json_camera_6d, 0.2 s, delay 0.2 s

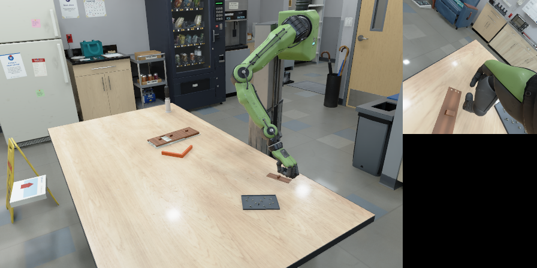R 385 196 1386, 2 92 39, 66 29 -70, 8, tips 17 31 107, 18 64 108, 6 43 74, -10 40 66. Base. Camera 778, -4 -92 -40
{"arm": {"position": [0.385, 0.196, 1.386], "rotation": [0.754, -0.270, 0.598, 0.656, 0.288, -0.698], "gripper": 0.008, "thumb": [0.017, 0.031, 0.107], "index": [0.018, 0.064, 0.108], "middle": [0.006, 0.043, 0.074], "ring": [-0.010, 0.040, 0.066]}, "base": [0.000, 0.000, 0.000]}

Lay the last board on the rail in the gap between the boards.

{"arm": {"position": [0.370, 0.176, 1.427], "rotation": [0.609, -0.358, 0.708, 0.792, 0.215, -0.572], "gripper": 0.008, "thumb": [0.017, 0.031, 0.107], "index": [0.018, 0.064, 0.108], "middle": [0.006, 0.043, 0.074], "ring": [-0.010, 0.040, 0.065]}, "base": [0.000, 0.000, 0.000]}
